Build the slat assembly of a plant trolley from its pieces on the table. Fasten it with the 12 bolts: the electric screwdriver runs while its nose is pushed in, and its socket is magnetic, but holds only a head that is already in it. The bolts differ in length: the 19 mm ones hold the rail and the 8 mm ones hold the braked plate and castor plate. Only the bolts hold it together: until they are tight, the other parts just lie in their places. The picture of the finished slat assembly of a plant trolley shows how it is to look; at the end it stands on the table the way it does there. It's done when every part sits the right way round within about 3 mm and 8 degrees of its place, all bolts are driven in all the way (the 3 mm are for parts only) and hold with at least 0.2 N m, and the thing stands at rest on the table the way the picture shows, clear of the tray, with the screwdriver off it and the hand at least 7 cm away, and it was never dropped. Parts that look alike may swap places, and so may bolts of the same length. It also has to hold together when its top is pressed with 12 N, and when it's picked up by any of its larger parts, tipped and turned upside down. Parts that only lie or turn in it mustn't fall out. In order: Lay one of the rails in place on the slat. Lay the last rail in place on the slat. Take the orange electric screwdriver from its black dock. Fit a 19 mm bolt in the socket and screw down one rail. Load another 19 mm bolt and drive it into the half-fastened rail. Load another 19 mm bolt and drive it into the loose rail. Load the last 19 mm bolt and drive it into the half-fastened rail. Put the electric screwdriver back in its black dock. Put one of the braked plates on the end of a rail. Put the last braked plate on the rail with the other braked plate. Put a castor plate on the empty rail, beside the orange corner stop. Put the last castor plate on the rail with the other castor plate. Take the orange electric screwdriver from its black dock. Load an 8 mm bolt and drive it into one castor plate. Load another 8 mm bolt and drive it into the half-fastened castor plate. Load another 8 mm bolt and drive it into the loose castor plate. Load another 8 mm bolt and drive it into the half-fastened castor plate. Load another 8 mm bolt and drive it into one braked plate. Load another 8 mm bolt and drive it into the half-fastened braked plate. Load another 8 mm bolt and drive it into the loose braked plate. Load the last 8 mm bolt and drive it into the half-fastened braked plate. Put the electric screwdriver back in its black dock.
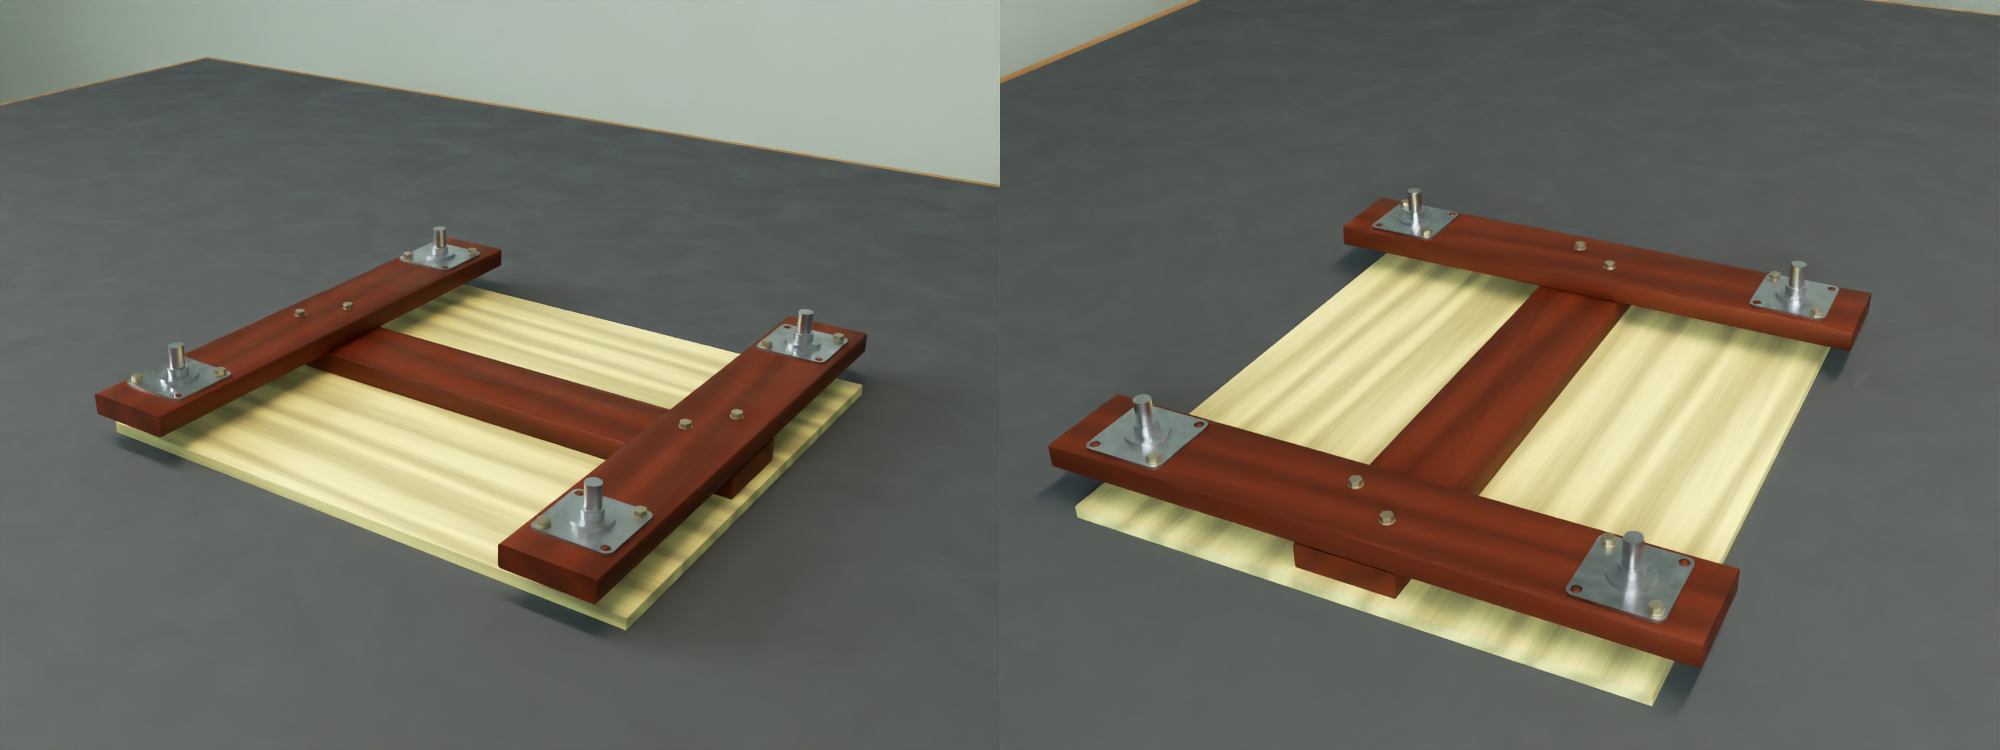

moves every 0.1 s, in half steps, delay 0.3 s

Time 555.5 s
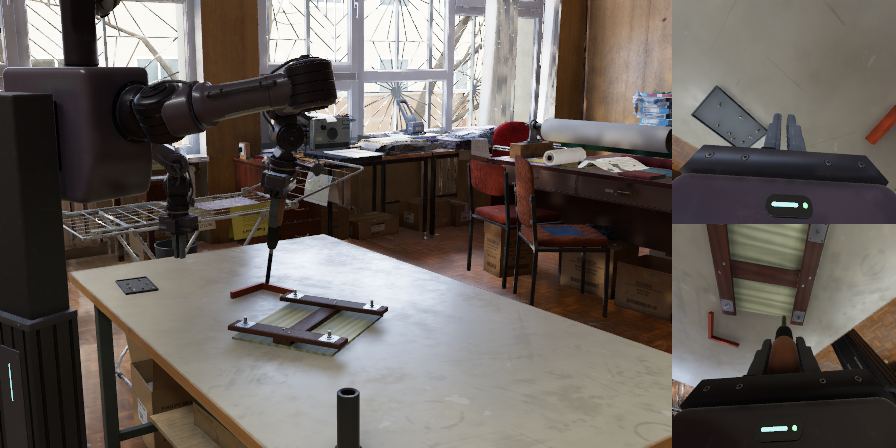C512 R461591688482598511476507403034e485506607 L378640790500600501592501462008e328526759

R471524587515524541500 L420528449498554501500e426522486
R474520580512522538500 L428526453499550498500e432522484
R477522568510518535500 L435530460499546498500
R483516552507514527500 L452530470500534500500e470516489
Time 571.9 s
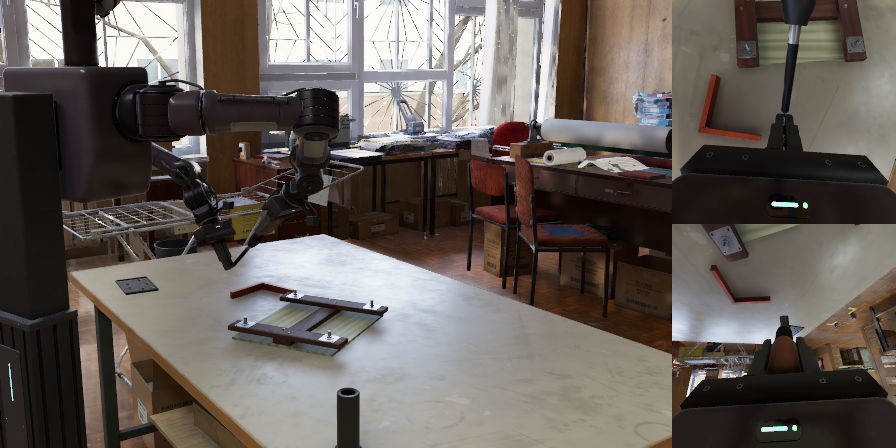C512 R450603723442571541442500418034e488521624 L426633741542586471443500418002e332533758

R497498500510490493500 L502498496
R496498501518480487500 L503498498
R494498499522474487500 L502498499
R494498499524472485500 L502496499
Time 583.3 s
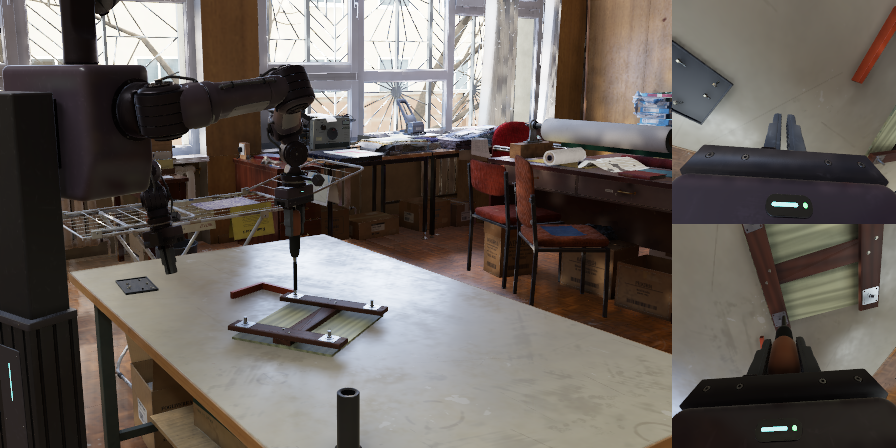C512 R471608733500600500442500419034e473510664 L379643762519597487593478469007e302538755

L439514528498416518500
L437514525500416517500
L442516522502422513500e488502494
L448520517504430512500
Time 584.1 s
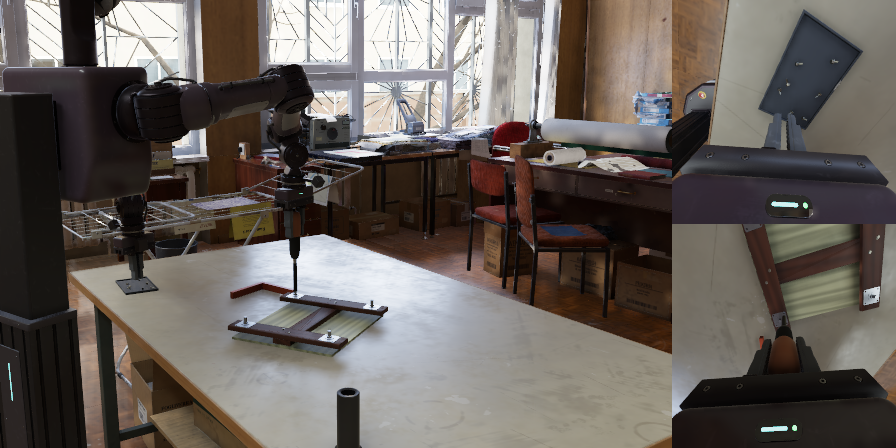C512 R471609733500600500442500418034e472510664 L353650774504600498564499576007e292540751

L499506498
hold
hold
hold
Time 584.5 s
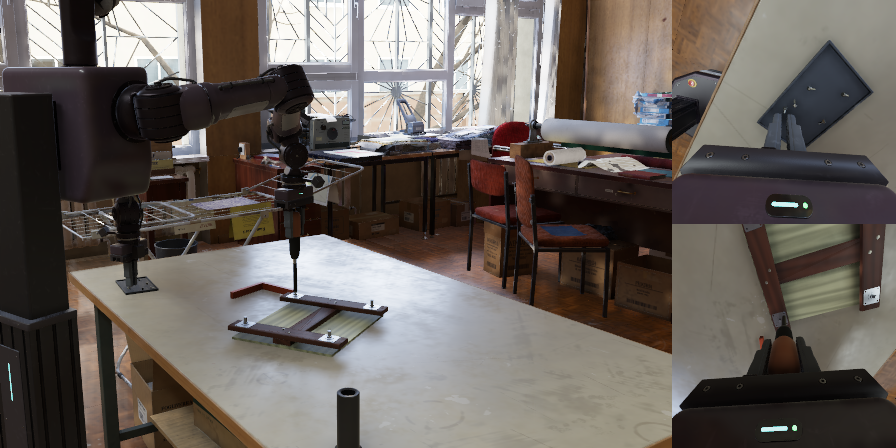C512 R471609733500600500442500418034e472510664 L347656776500600500545500589007e292542750

L499498498
hold
hold
hold
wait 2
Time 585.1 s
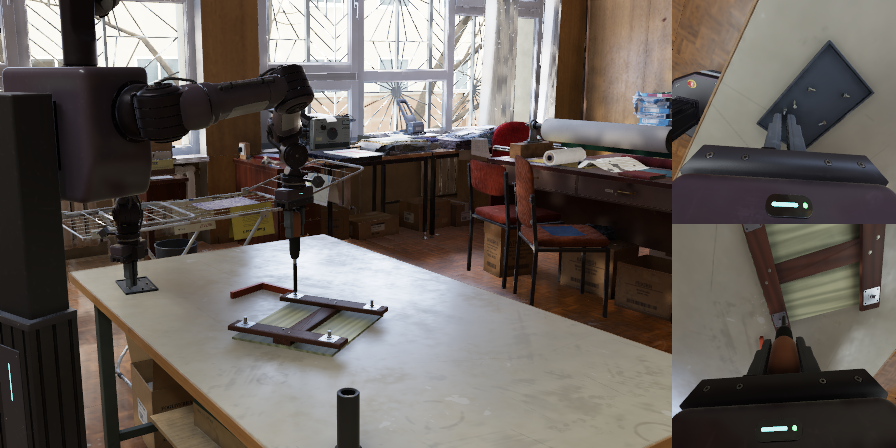C512 R471609733500600500442500418034e472510664 L347656776500600500545500589007e292542751

hold
hold
hold
hold
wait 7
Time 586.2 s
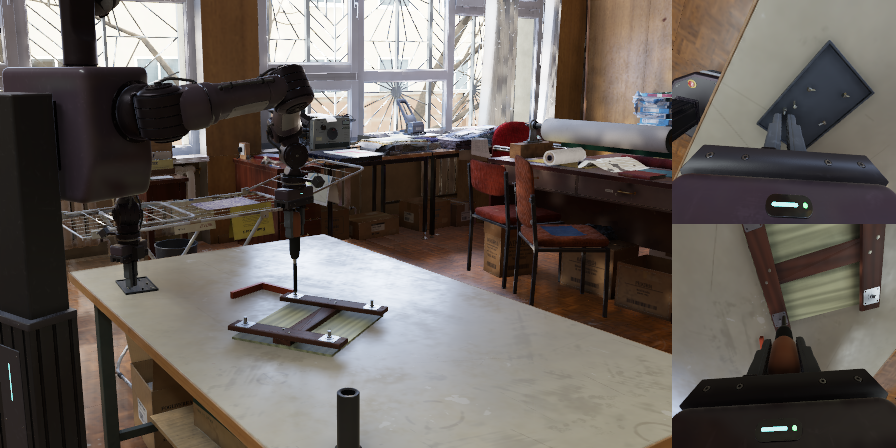C512 R471609733500600500442500418034e472510664 L347656776500600500545500589007e292542750

hold
hold
hold
hold
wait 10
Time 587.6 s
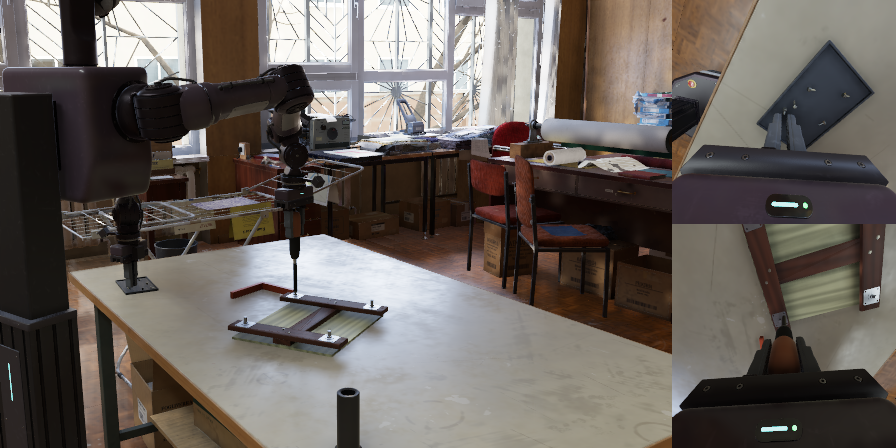C512 R471609733500600500442500418034e472510664 L347656776500600500545500589007e292542751

hold
hold
hold
hold
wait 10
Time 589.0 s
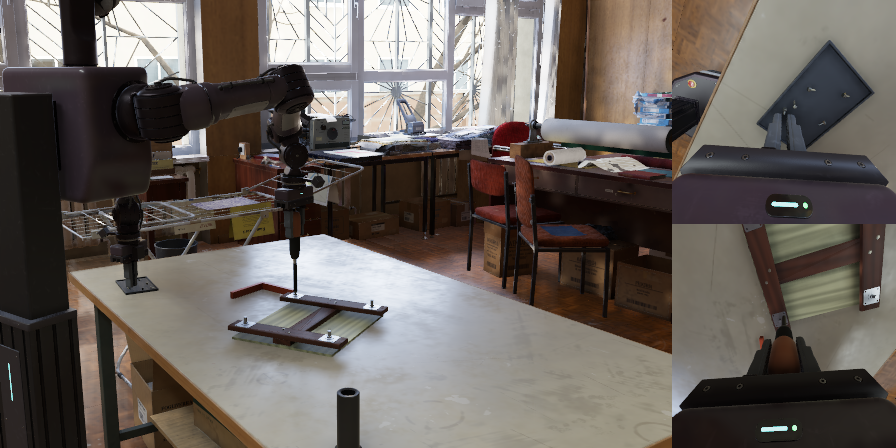C512 R471609733500600500442500418034e472510664 L347656776500600500545500589007e292542751

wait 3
R501496494
R504498492 L500504497500504500500
R507500493 L500508497500506500500
R507504493 L500510497500506500500
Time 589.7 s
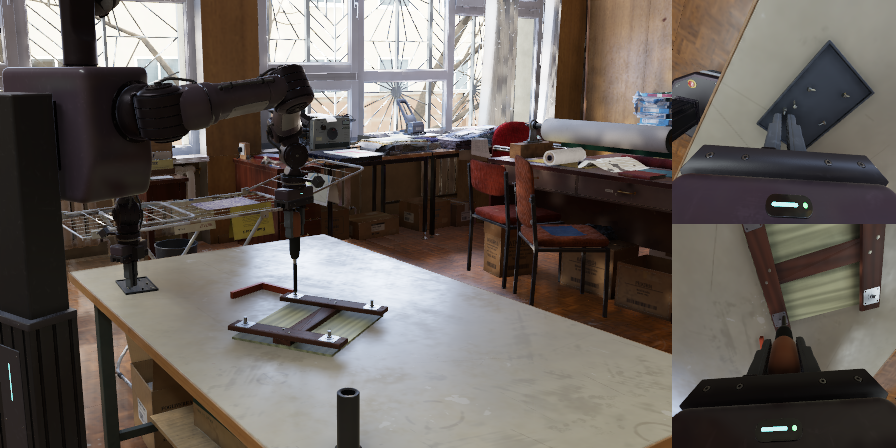C512 R471609733500600500442500418034e472510664 L347656776500600500545500589007e292542751

R505506494 L500508497
R501506494 L500504497
hold
R499498496
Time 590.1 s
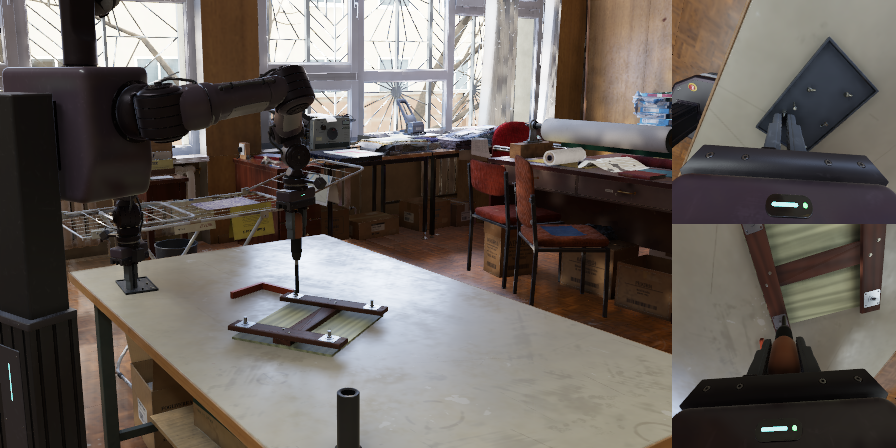C512 R472610732500600500442500418034e473510663 L347658776500600500548500588007e293543751

R501498494
R500498497
R500498500
R497498500
R495498496
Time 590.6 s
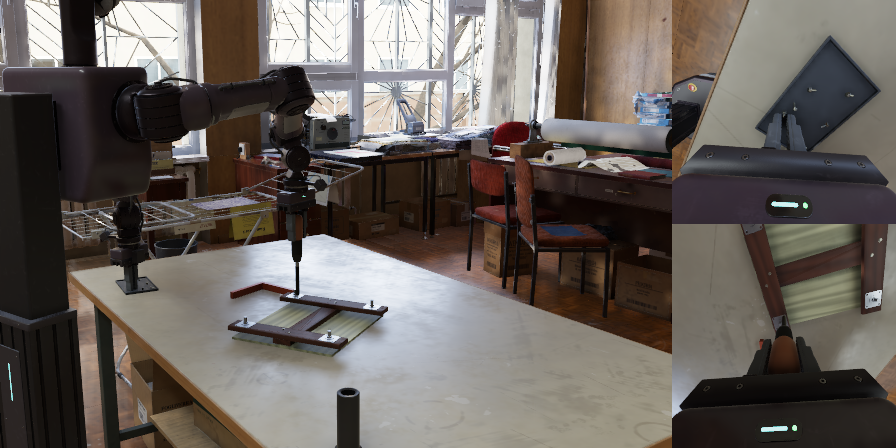C512 R472611732500600500442500418034e473511663 L347659776500600500549500587007e293544751

hold
R500498493
R503498493
R505498494
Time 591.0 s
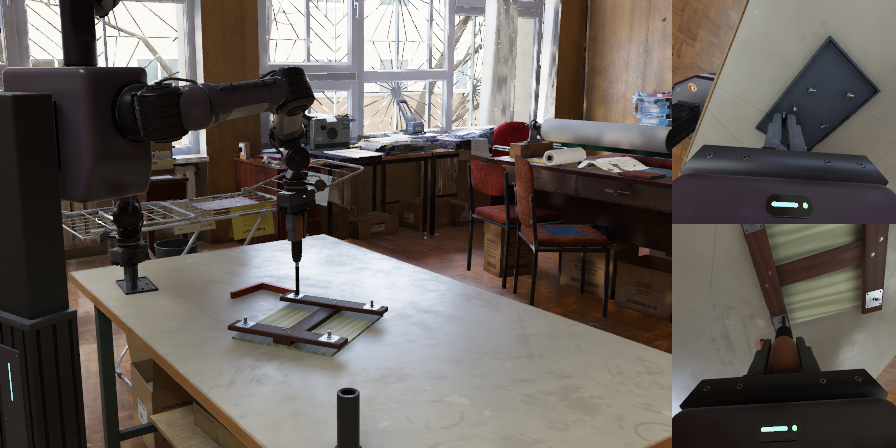C512 R472611733500600500442500418034e473511664 L347659776500600500548500587007e293544751

R504498499
R500498503
R496498501
R493498497
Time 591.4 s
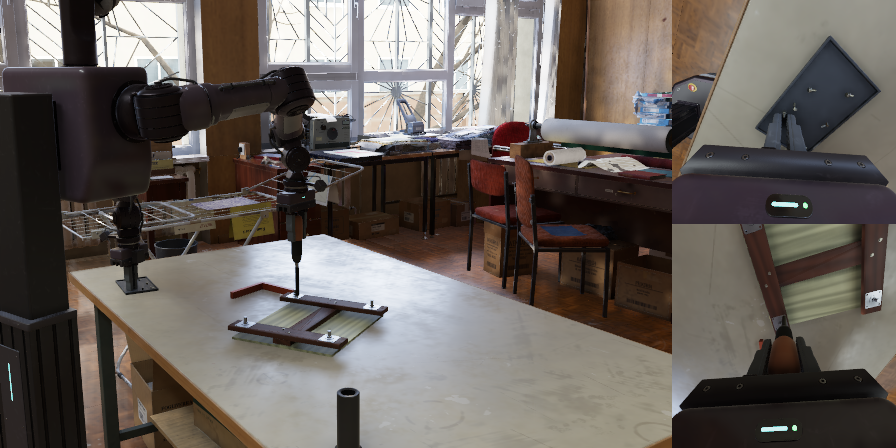C512 R472611732500600500442500418034e473511663 L347659776500600500548500587007e293544751

R497496495
R500494493503500500500
R503496493
R505498497
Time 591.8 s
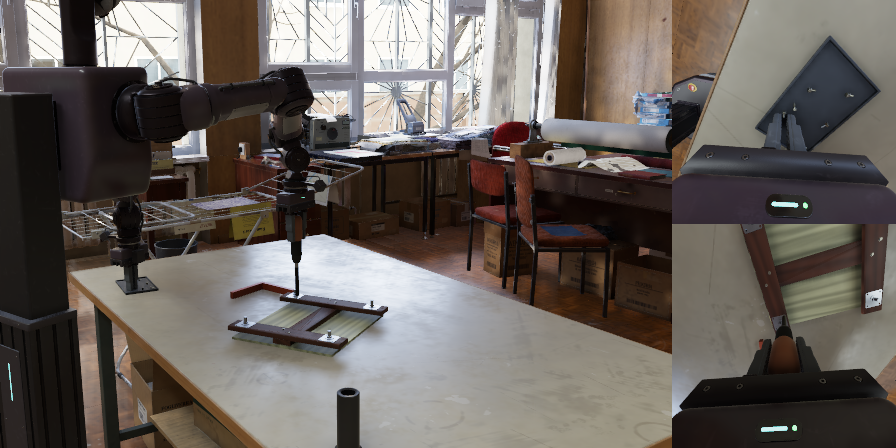C512 R472612733500600499442500419034e472511664 L347659776500600500548500587007e293544751

R506498501
R502496503
R496496501
R493498497
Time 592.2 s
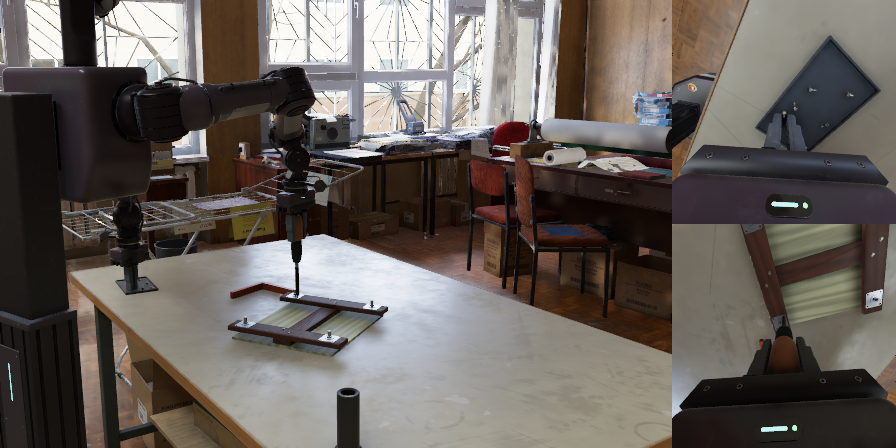C512 R472611732500600501442500419034e473511663 L347659776500600500548500587007e293544751

R495498493
R499498491
R501498494
R502498499
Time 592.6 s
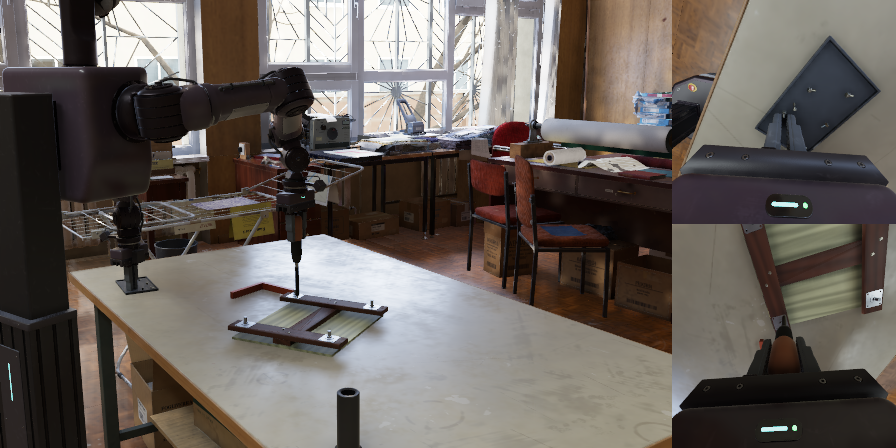C512 R472612733501600500442500419034e472511664 L347659776500600500548500587007e293544751

hold
hold
hold
hold
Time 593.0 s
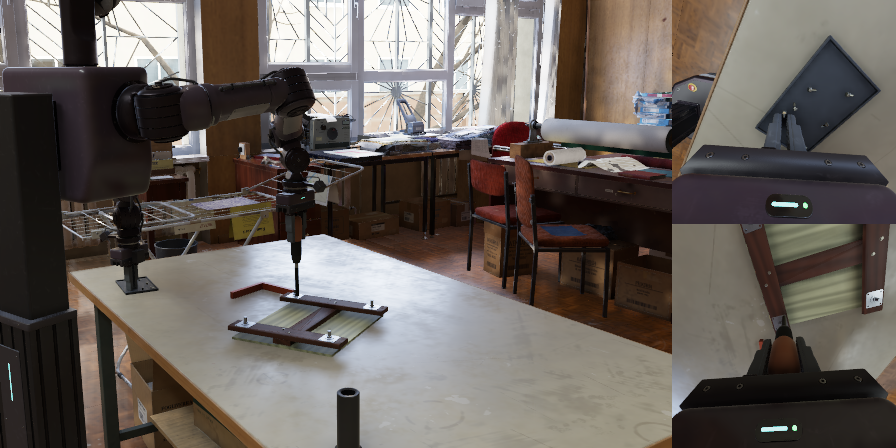C512 R472612732500600500442500419034e473511663 L348659776500600500548500587007e293544751

hold
R502496499
hold
hold
hold
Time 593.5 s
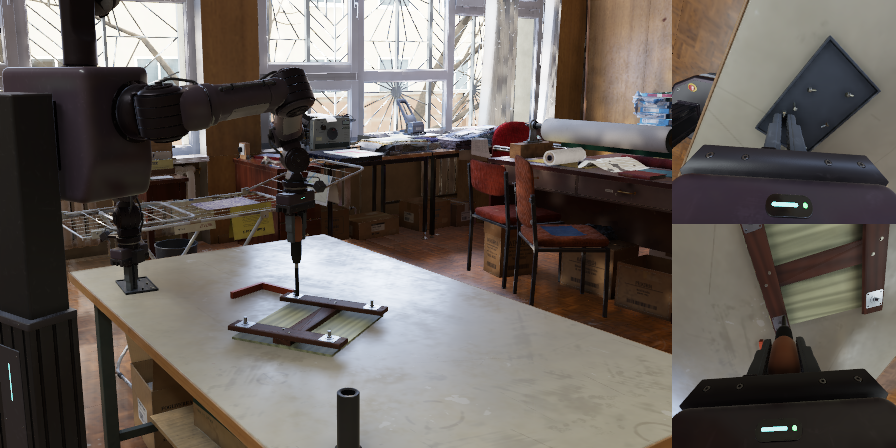C512 R472612732500600500442500419034e473511664 L347659776500600500548500587007e293544751

hold
hold
hold
hold
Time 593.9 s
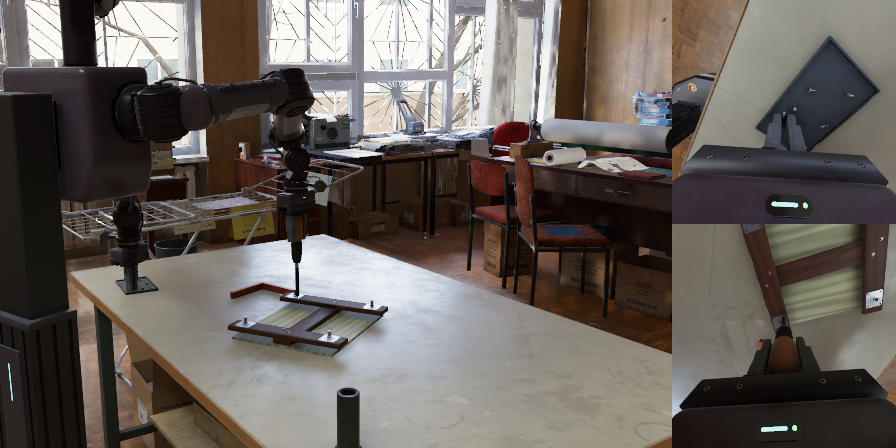C512 R472612733500600500442500419034e473512664 L347659776500600500548500587007e293544751

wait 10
L500498497500500500493
R499500498
R499502498
R499504498
R500506497
R500508497
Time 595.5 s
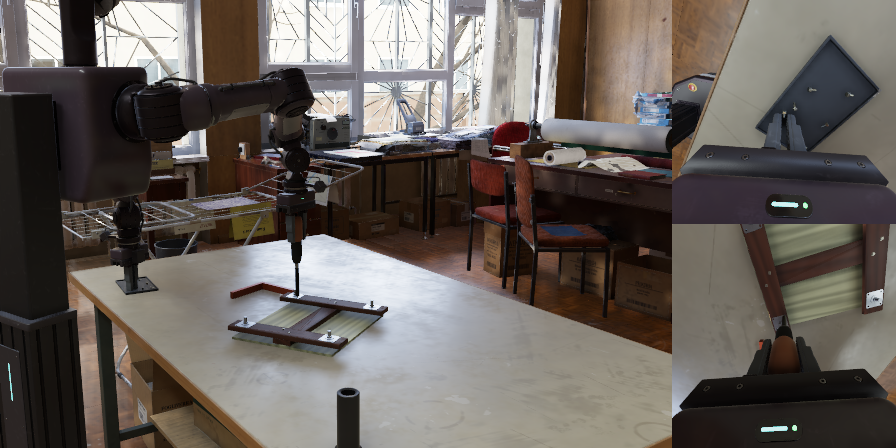C512 R472612733500600500442500419034e473512664 L348659776500600500548500587005e293544751

R502508499
hold
R500506497
R500506497
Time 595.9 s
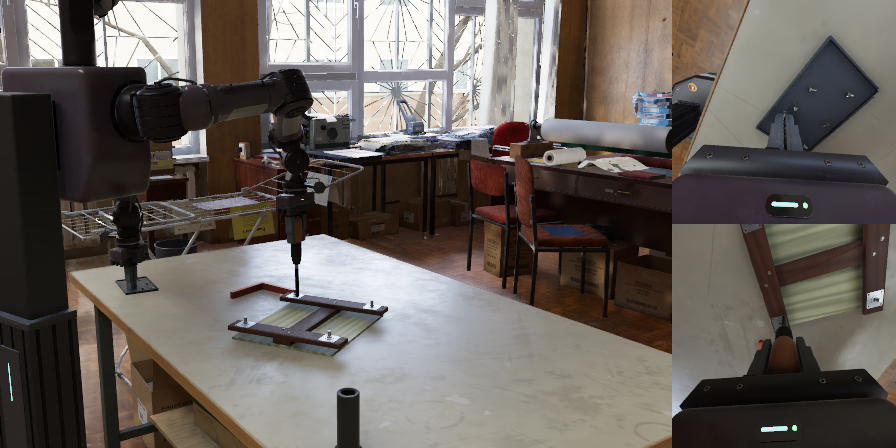C512 R472613733501600500442500419034e472512664 L347659776500600500548500587002e294544751

hold
hold
hold
hold
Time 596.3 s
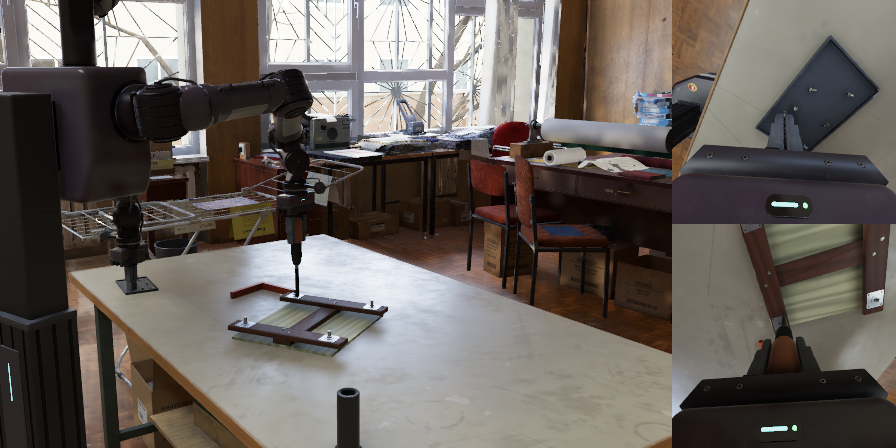C512 R472613733500600499442500419034e472512665 L347659776500600500548500587002e294544751

hold
L499496498
R500506497 L499490498
R500508497 L503482498500502500500
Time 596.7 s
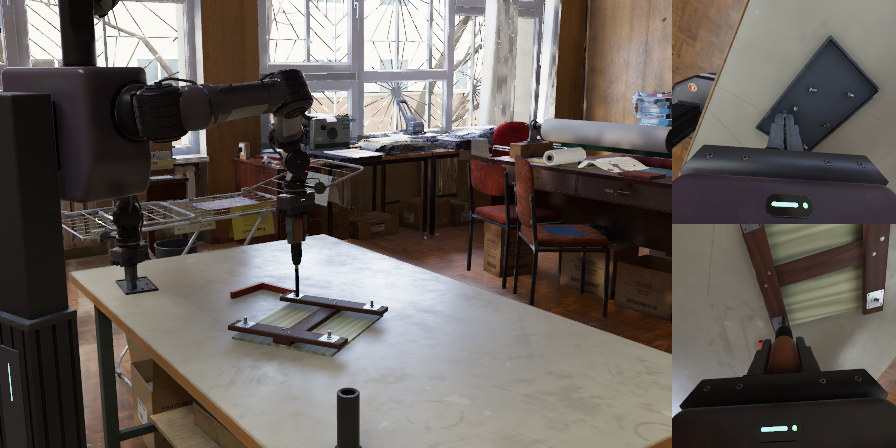C512 R472613733500600499442500419034e472512665 L347659776500600500548500587002e294544751

L508474494500510500500
L520468491499524496500
L537470483497542492500
L551474476497562490500
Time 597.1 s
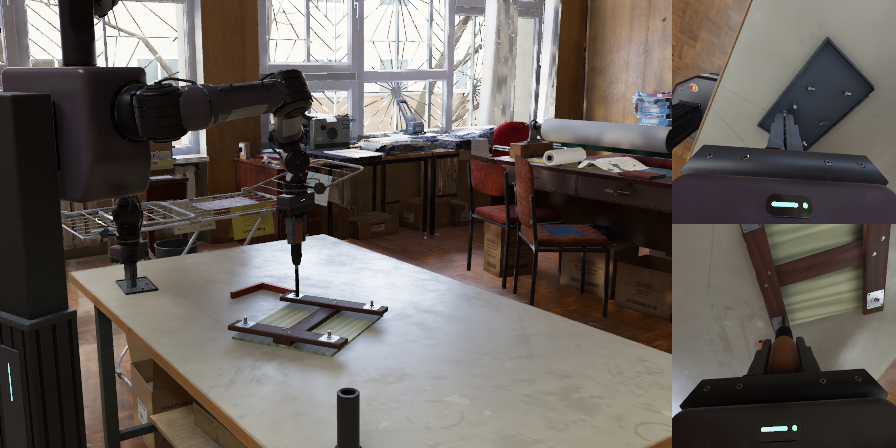C512 R472613733500600499442500418034e472513665 L348656776500600500550500587002e293543751

R502508499 L564482469498580487500
L570488467498590484500e536494516
L574488467500592483500
L574484467503592480500
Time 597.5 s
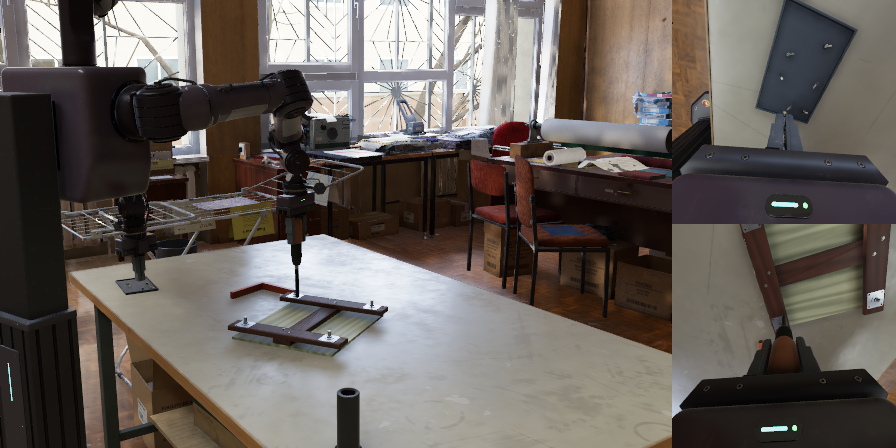C512 R472613733500600499442500418034e472513665 L357650772506600497579497561002e293541752

L571484465505590477500
R500506497 L571484465507590475500
L572486463510590476500
L574486467513590474500e547490511
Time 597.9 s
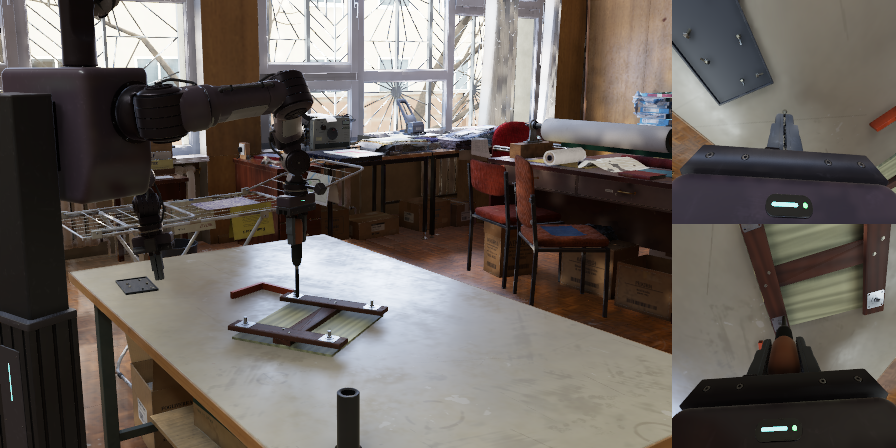C512 R472614733500600499442499419034e472513665 L371648765514599491599486503002e301540755

L572484466515590472500
L570484467516588471500
L570488467517588468500
L571486469520586466500
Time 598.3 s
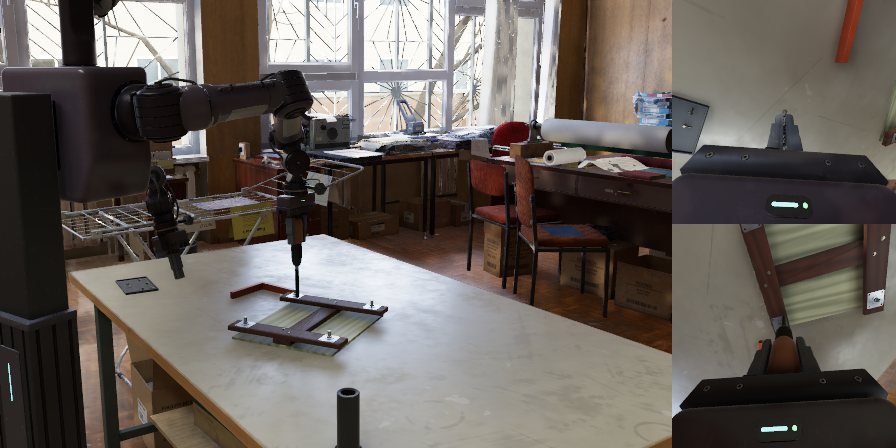C512 R472613733500600499442499418034e472513665 L389645757525595483567470431002e309538757

R500506497 L573486468524584465500
L573484468524580465500
R500508497 L567484467522574469500
L558482471520560473500
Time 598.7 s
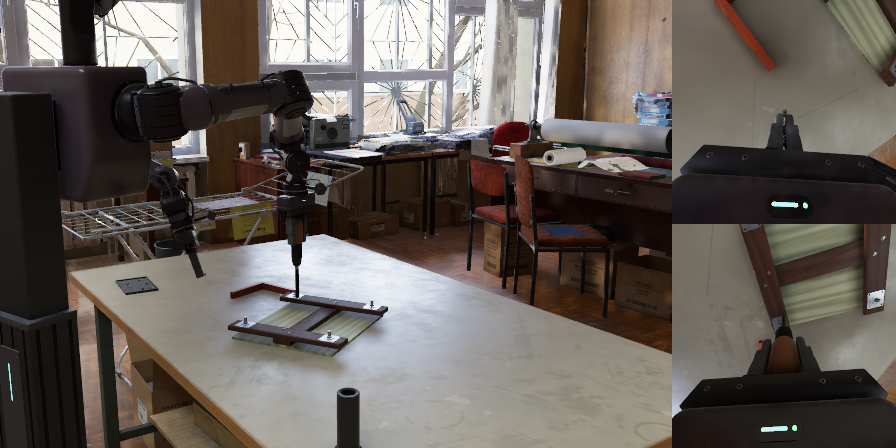C512 R472614733500600499442499418034e472513665 L405642750535591477501475403002e318537758

L545480478515540480500
L530480481508524487500
L518482487
L508488494
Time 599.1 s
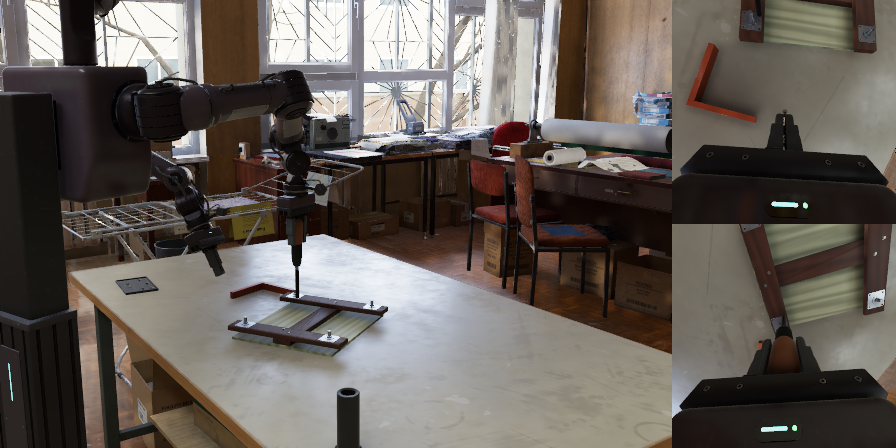C512 R472614733500600500442500418034e472513665 L419639744541587472452494412002e328535758

L502494496500500500500
R499508498
hold
hold
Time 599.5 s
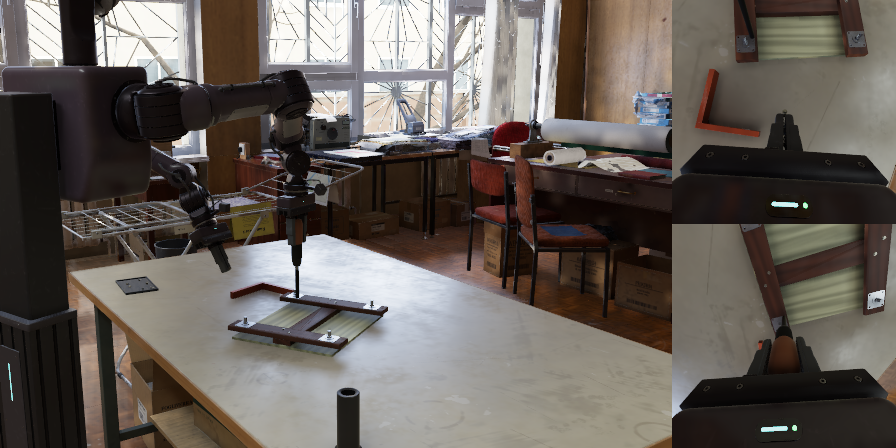C512 R472614733500600500442500418034e472513665 L423635742543586471443500418002e330534758

hold
hold
hold
hold
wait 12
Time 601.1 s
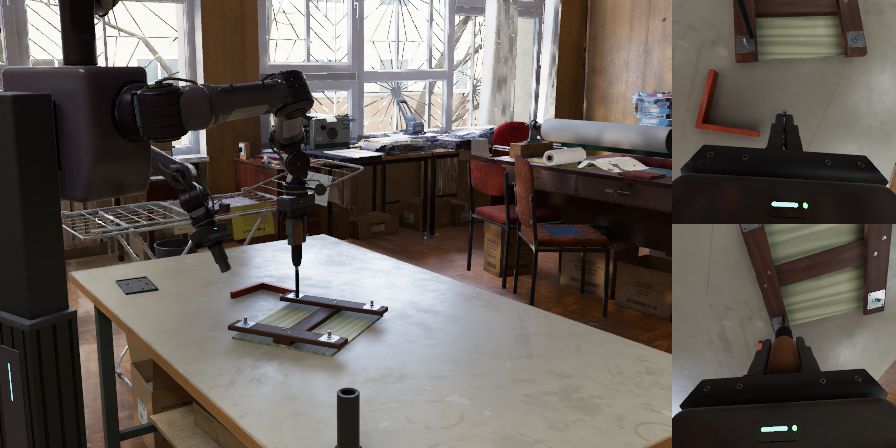C512 R472614733500600500442500418034e472513665 L423635742543586471443500418002e331533758

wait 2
R500506497
R500504497
R499500498503498500500
R499498498502496499500
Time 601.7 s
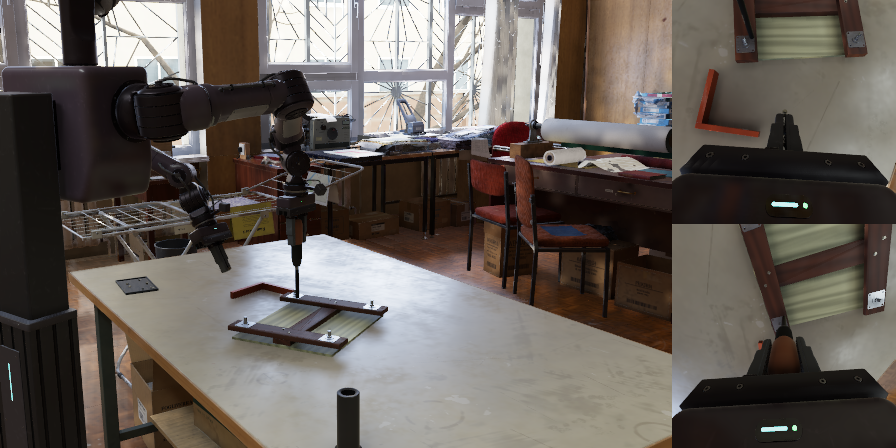C512 R472614733500600500442500418034e472513665 L423635742543586471443500418002e331533758

R499496498502496499500
R500494497
R500490497503498500500
R499484498
